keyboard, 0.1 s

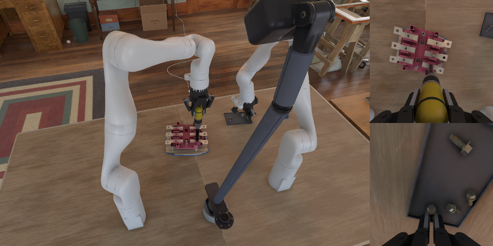R 352 958 1005, 22 97 9, -38 0 92, 5. L 51 724 788, 0 100 0, 97 0 25, 36. Camera 989, -1 71 70, 100 1 0

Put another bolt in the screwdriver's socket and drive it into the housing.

R> x5 L> f1 x36
